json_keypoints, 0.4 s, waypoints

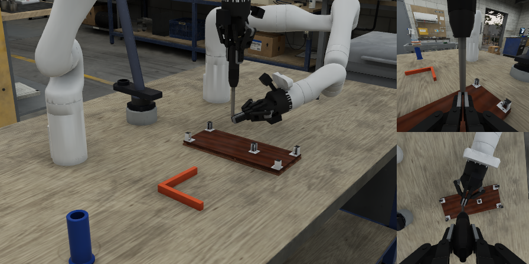R 347 18 274, 0 2 -100, 98 -21 0, 28. L 359 40 88, -48 -84 -26, -87 50 0, 2. Camera 1074 -1027 571, -58 72 -38, 77 63 1
{"right": {"points": [346.5, 16.0, 394.0, 323.2, 23.0, 274.0, 370.2, 12.9, 273.9]}, "left": {"points": [416.5, 140.6, 118.9, 348.8, 45.8, 88.0, 368.2, 34.6, 88.1]}}

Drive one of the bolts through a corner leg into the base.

{"right": {"points": [346.7, 18.1, 392.8, 336.9, 21.4, 272.8, 356.4, 17.1, 272.7]}, "left": {"points": [416.7, 141.2, 118.8, 348.8, 46.4, 88.2, 368.5, 35.0, 88.3]}}
